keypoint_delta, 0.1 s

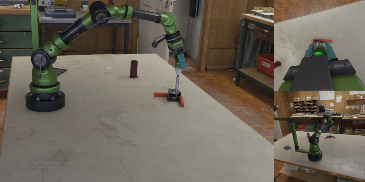R 226 447 1629, 36 93 10, 25 0 -97, 41. Camera 633, 2 34 94, 100 -5 0

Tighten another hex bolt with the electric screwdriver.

R500501500511500462491499539
